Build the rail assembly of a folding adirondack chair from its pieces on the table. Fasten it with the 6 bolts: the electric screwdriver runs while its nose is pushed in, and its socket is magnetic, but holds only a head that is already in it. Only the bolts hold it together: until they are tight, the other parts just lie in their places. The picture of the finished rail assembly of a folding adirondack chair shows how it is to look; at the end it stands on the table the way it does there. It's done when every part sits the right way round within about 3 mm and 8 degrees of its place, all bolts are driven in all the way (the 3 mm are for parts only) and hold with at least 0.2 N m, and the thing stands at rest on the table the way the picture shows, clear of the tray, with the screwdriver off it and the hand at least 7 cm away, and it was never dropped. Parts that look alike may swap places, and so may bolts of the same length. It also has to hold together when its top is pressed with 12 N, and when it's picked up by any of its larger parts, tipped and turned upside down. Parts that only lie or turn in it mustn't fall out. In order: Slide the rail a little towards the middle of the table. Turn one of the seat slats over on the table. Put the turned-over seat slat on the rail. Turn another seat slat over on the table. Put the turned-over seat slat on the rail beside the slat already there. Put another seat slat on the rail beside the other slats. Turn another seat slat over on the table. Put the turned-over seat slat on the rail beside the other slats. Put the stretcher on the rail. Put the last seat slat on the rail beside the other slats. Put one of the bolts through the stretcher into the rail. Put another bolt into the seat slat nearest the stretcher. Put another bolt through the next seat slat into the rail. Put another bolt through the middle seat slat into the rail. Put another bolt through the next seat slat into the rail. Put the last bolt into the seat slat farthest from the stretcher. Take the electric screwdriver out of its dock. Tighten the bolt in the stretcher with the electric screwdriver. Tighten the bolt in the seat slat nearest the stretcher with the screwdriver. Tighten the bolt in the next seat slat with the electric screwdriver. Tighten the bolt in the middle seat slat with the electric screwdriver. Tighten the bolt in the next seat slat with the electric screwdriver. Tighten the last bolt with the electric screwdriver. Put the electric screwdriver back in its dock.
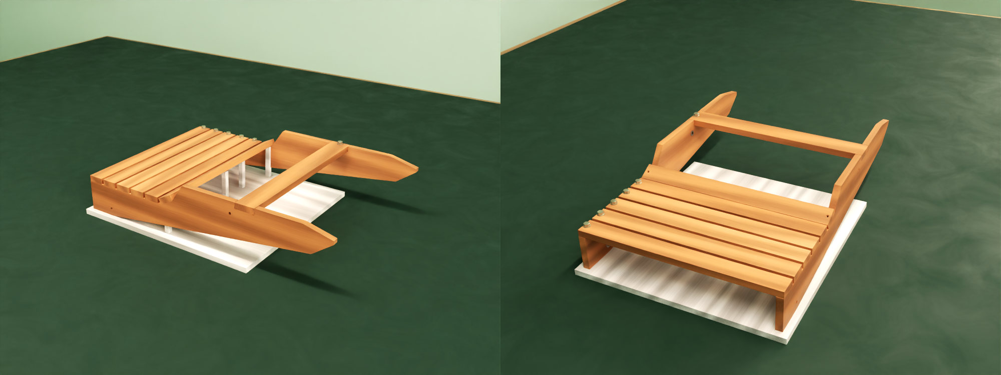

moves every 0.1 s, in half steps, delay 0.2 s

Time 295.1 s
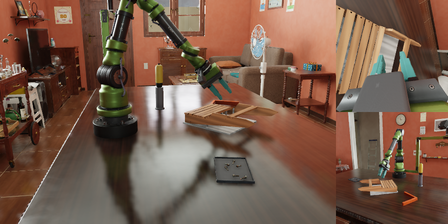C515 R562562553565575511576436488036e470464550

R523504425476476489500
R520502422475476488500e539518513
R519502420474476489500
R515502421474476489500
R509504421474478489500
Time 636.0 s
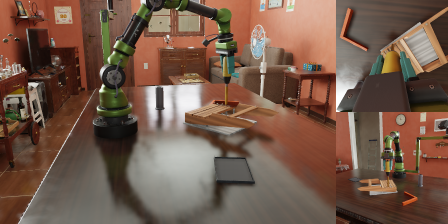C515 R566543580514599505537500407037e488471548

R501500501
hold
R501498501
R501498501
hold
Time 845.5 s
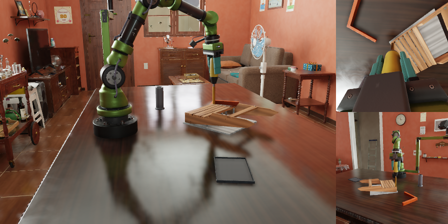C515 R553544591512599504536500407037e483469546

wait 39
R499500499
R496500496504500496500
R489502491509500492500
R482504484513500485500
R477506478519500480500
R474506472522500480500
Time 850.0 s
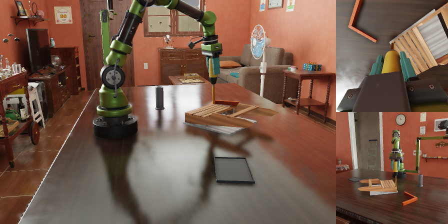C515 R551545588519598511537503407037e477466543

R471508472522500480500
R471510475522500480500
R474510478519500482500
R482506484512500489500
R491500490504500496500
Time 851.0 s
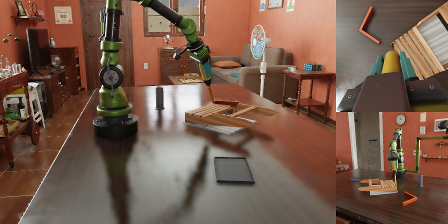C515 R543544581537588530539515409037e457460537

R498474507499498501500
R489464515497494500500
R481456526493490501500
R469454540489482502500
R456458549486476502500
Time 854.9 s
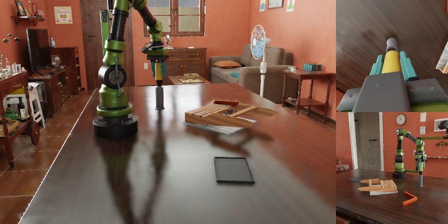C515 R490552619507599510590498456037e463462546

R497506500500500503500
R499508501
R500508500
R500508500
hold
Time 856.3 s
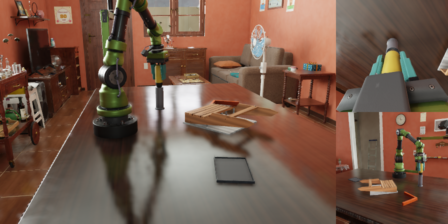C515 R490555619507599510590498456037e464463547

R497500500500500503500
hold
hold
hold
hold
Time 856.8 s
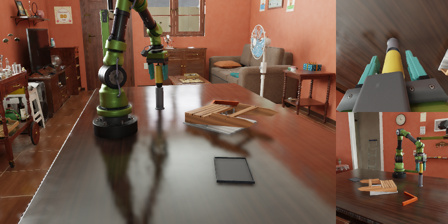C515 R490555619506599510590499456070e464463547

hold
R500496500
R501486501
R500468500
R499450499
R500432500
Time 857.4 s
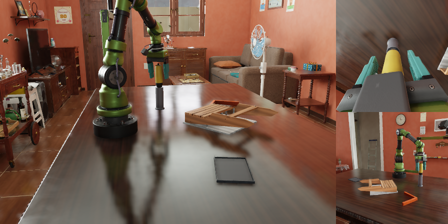C515 R490551619506599510590499456070e463462546

R500420500
R501418499
R500426497
R497444500
R497462500
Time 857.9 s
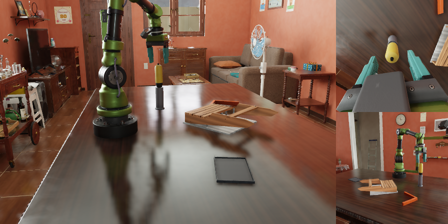C515 R490531619506599510590499456070e456461542

R499482501
hold
hold
hold
hold
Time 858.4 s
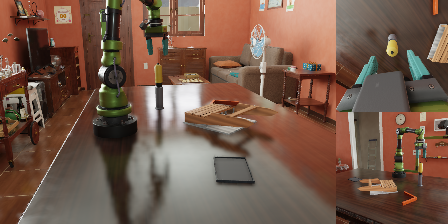C515 R490526619506599510590499456070e455461542

hold
hold
hold
hold
hold
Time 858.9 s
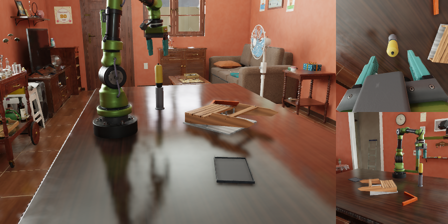C515 R489526619506599510590499456070e455461542

hold
hold
hold
hold
hold
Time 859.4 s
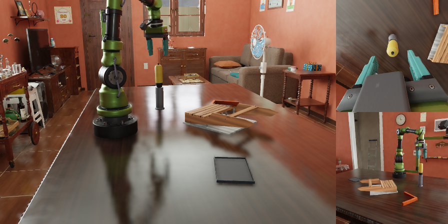C515 R489526619506599510590499456070e455461542

done
